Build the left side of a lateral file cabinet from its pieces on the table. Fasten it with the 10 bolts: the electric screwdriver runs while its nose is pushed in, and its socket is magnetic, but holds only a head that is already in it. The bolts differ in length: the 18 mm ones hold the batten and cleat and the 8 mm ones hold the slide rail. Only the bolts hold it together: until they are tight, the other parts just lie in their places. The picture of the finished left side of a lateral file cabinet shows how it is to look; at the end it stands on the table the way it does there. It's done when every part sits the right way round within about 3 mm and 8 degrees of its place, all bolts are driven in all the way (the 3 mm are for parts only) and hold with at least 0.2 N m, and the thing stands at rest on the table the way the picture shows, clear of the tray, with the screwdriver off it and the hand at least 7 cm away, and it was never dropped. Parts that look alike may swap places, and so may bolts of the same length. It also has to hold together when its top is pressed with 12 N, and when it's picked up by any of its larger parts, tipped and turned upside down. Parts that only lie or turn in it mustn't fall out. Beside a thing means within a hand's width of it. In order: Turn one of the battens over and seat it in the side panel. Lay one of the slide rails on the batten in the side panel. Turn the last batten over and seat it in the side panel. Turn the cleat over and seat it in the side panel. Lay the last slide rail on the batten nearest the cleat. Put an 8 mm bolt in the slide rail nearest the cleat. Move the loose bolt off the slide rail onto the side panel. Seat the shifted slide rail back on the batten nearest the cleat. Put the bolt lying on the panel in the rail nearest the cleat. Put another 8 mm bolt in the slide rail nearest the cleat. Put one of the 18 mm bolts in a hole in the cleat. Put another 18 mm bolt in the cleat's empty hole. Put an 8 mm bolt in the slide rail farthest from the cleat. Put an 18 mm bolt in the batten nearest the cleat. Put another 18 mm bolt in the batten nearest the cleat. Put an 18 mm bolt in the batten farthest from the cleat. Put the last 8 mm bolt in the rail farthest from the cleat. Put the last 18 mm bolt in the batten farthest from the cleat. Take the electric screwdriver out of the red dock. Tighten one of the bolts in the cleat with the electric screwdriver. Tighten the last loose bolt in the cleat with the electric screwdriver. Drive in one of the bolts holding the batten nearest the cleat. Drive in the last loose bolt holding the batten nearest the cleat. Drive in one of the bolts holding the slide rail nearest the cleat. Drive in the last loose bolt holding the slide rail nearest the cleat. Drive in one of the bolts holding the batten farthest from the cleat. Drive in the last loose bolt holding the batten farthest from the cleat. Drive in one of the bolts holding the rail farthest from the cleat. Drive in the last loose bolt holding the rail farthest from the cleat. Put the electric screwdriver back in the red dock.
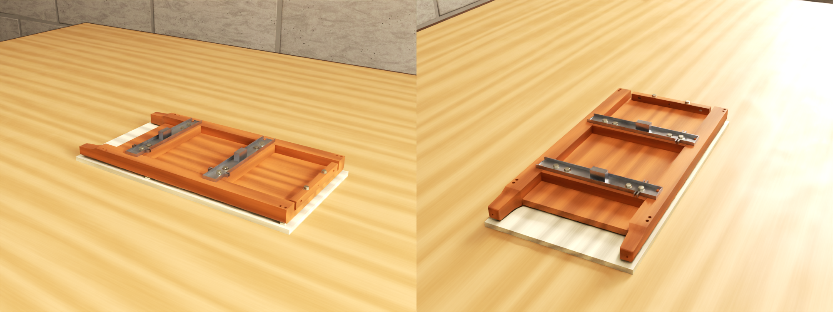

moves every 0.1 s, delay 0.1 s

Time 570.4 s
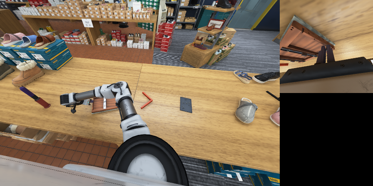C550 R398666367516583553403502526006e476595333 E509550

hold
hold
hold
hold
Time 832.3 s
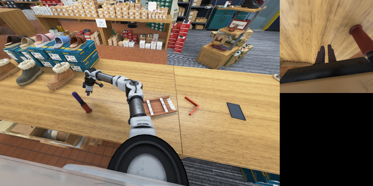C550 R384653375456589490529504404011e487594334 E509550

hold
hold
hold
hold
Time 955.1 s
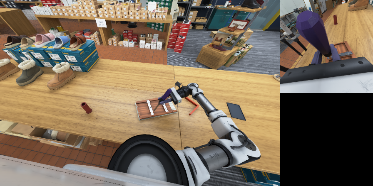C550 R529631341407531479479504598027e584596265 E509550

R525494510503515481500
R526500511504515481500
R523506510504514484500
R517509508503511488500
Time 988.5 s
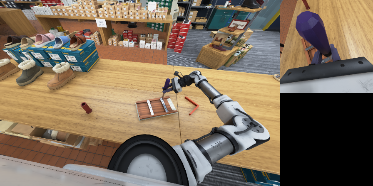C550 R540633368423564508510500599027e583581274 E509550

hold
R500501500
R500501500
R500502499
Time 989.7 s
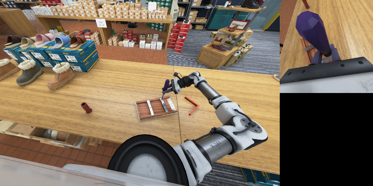C550 R539635369423564508510500599027e583582275 E509550

hold
hold
hold
hold
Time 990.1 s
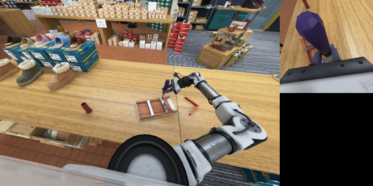C550 R539635369423563508510500599027e583583275 E509550

hold
hold
hold
R500504500
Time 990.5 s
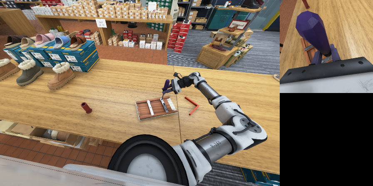C550 R539635369423564508510500599027e583583275 E509550

hold
R500504501
hold
hold
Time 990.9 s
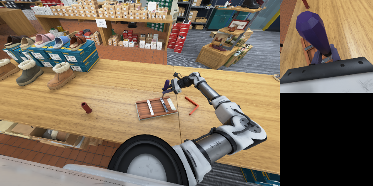C550 R539636369423563508510500599027e583583275 E509550

hold
hold
R500503500
R500504500
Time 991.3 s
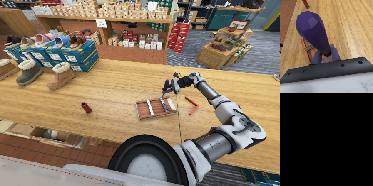C550 R539636369423564508510500599027e583583275 E509550

hold
R501503500
hold
hold
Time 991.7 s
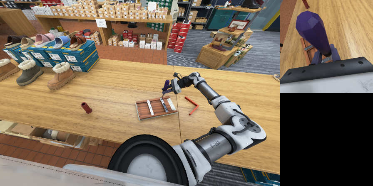C550 R539636369423564508510500599027e583583275 E509550

R500503500
hold
R500504500
hold
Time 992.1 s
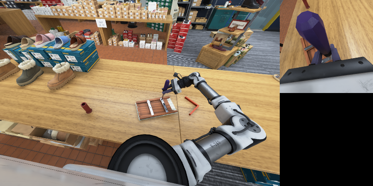C550 R539636369423563508510500599027e583583275 E509550

hold
hold
hold
hold
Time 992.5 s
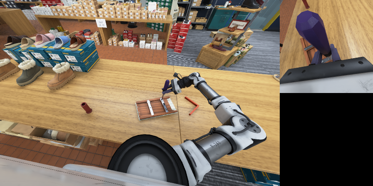C550 R539636369423563508510500599027e583583275 E509550

R500503500
R500501500
R500500500
R500499500
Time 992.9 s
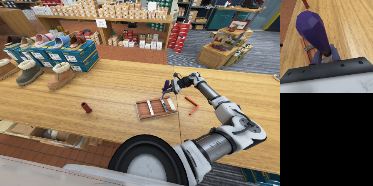C550 R539636369423563508510500599027e583583275 E509550

hold
hold
hold
hold
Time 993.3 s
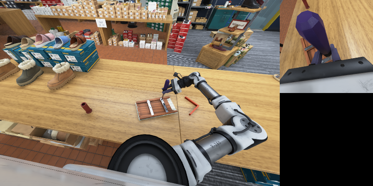C550 R539635368423564508510500599027e583582274 E509550

hold
hold
hold
R500502500
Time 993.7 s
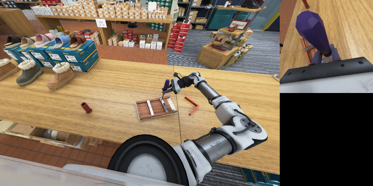C550 R539635368423564508510500599027e583582274 E509550

R500504500
R500505500
hold
R500504500
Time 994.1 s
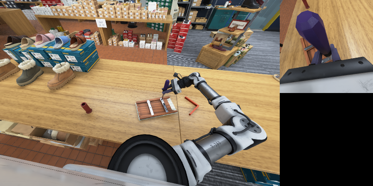C550 R539636368423564508510500599027e583583275 E509550

hold
hold
hold
hold
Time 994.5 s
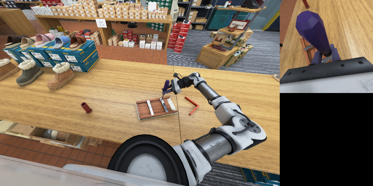C550 R539636368423563508510499599027e583583275 E509550

hold
hold
hold
hold
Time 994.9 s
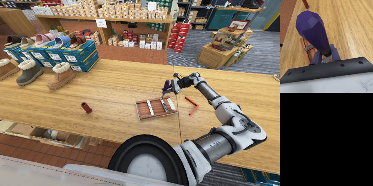C550 R539636368423563508510499599027e583583275 E509550

hold
hold
hold
R500502500
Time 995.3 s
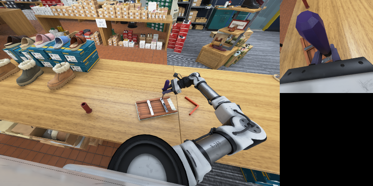C550 R539636368423563508510499599027e583583275 E509550

R500500500
R500499500
hold
R500500500
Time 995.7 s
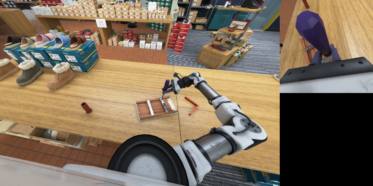C550 R539636368423563508510500599027e583583274 E509550

hold
hold
hold
hold
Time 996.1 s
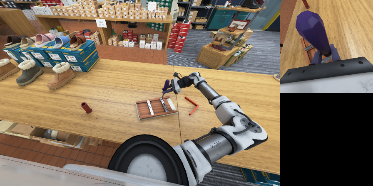C550 R539635368423564508510500599027e583583274 E509550

hold
hold
hold
hold
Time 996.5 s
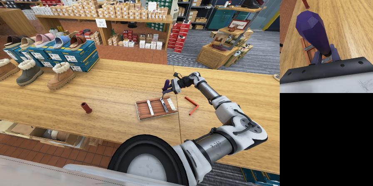C550 R539635368423564508510500599027e583583274 E509550

hold
hold
hold
hold
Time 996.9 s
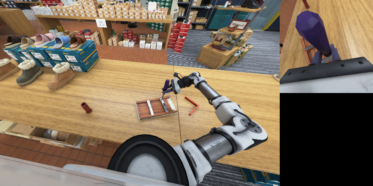C550 R539635368423564508510500599027e583583274 E509550

hold
hold
hold
hold
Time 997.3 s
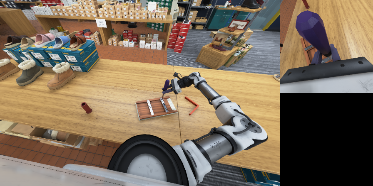C550 R539635368423564508510500599027e583583274 E509550

hold
hold
hold
hold
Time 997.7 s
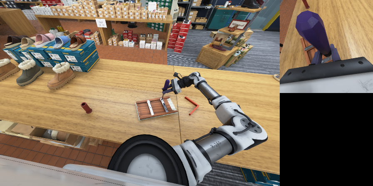C550 R539635368423564508510500599027e583583274 E509550

hold
hold
hold
hold
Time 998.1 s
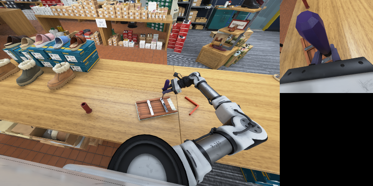C550 R539635368423564508510500599027e583583274 E509550

hold
hold
hold
hold
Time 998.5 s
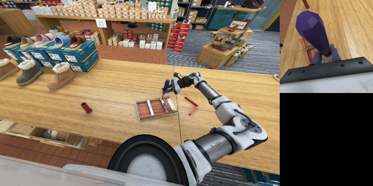C550 R539635368423564508510500599027e583583274 E509550

hold
hold
hold
hold
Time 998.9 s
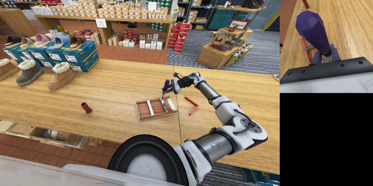C550 R539635368423564508510500599027e583583274 E509550

hold
hold
hold
hold
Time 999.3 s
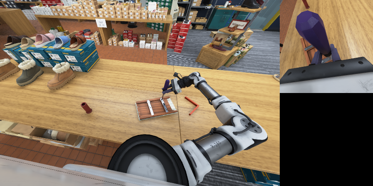C550 R539635368423564508510500599027e583583274 E509550

hold
hold
hold
hold
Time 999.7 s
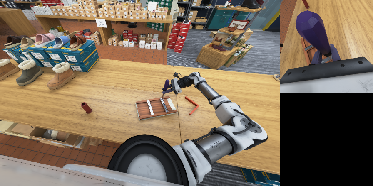C550 R539635368423564508510500599027e583583274 E509550

R501501499502500500500
R502500496504500501500
R504500491509500502500
R504501486514500503500
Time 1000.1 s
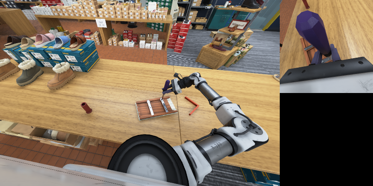C550 R540635368423563510510497599027e584583273 E509550

R504502482518500503500
R504503481519500503500
R504504483517500503500
R504503486514500503500e496527469
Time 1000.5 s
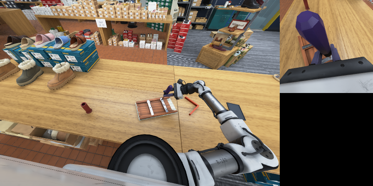C550 R541636361420555524511474596027e586592257 E509550

R503501490510500502500
R502498494506500501500
R501495496
R501492497501499500500
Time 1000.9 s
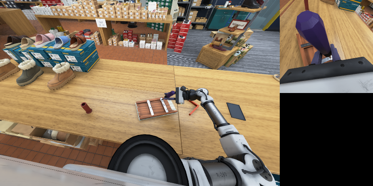C550 R542637357418548532512460591027e584600248 E509550

R501488495497497498500
R502485491492494496500
R502485485487490494500
R504489479483486492500
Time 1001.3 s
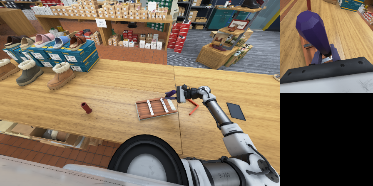C550 R542633354418551527507464593027e586595248 E509550

R505494477481484492500
R505499478481484492500
R504504482484487494500
R502508487489491496500
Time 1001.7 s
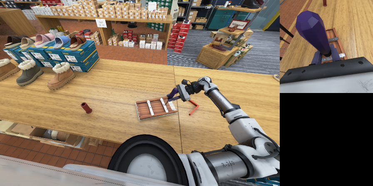C550 R544630345422563496485488598027e587582258 E509550

R501508492493494498500
R500505497
R500503500
hold
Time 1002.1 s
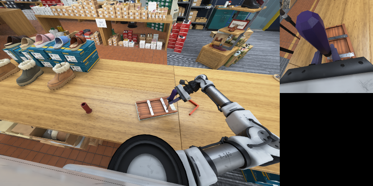C550 R545633342426565481475500597027e586580264 E509550

R500500500
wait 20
R500500500
R499501500
R499502500
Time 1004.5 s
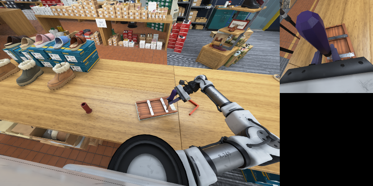C550 R545633342426565481476500597027e586580264 E509550

R500502500
hold
R501501500
R500502500
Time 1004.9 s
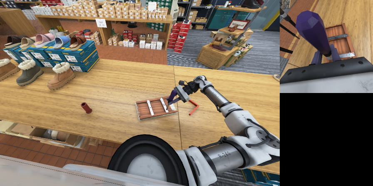C550 R545634342426565481475500597027e586580264 E509550

R500503500
hold
R500504500
hold
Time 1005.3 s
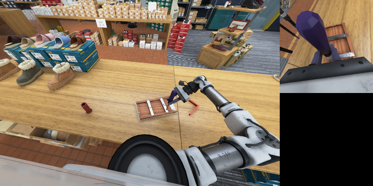C550 R545635342426565482476500597027e586581264 E509550

R499504500
hold
hold
hold
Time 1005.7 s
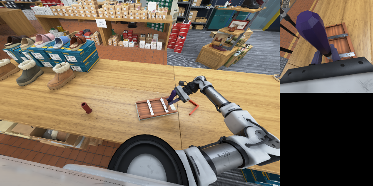C550 R545635342426565482476500597027e586581264 E509550

hold
hold
hold
hold
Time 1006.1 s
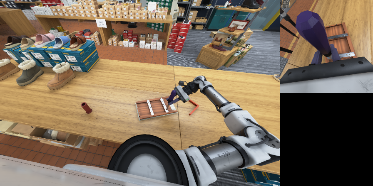C550 R545635342426565482476500597027e586581264 E509550

hold
hold
hold
R499501500
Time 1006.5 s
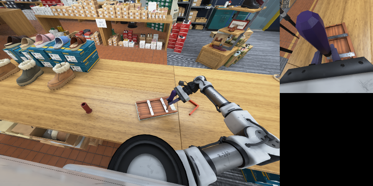C550 R545635342426565481475500597027e586581264 E509550

R499499499
R499498500
R499498500
hold
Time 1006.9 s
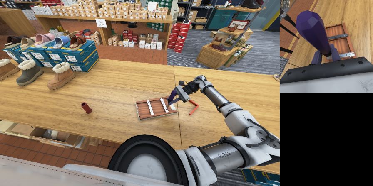C550 R545635342426565482476500597027e586580264 E509550

R499499499
hold
R499499499
hold
